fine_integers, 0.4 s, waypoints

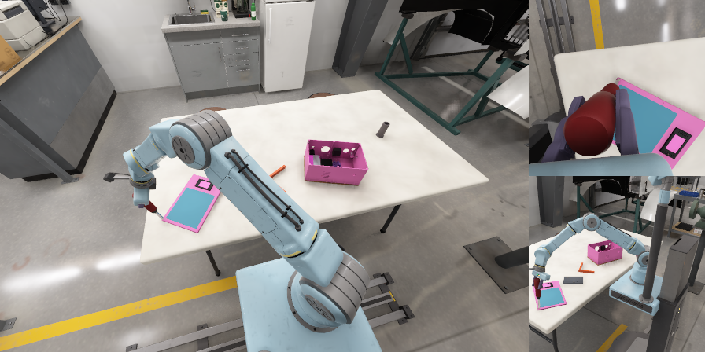R 514 507 955, 2 43 -90, 99 8 6, 34. Base. Camera 14 166 1568, 61 -16 -78, -25 -97 0
51433,50736,95491,-18985,-20841,-4907,3411,0,0,0

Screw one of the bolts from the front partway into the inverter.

51410,50657,96781,-18985,-20838,-4888,0,1,1,0
